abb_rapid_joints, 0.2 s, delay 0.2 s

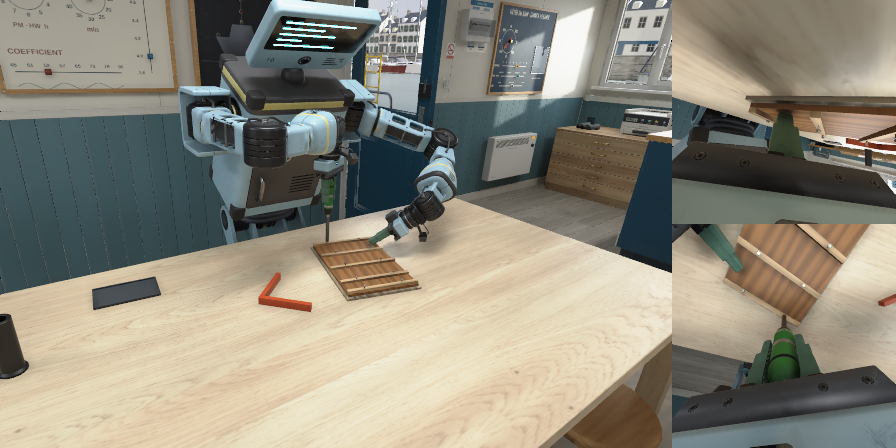R joints 114 1 -91 125 -91 90 93, 248 42 932, 0 0 -100, 50 -86 0, 30. L joints 92 53 -99 104 -57 67 78, 325 167 790, -55 -55 -63, 71 -70 0, 0. Torso joints 416. Base. Camera 1241 -632 1321, -76 54 -37, 57 82 3
T_ROB_R: MoveAbsJ [114.4,1.4,-90.7,124.9,-91.3,90.0,93.3], vmax, fine, tool0;
T_ROB_R: g_MoveTo 29.5;
T_ROB_L: MoveAbsJ [91.7,52.9,-99.1,103.7,-56.7,66.9,78.1], vmax, fine, tool0;
T_ROB_L: g_MoveTo 0.0;
Set_torso [415.6];
Set_base [0.0,0.0,0.0];

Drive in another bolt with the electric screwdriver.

T_ROB_R: MoveAbsJ [114.0,1.5,-91.3,124.7,-91.9,89.7,93.1], vmax, fine, tool0;
T_ROB_R: g_MoveTo 0.2;
T_ROB_L: MoveAbsJ [91.5,52.7,-99.5,103.5,-57.5,66.5,78.2], vmax, fine, tool0;
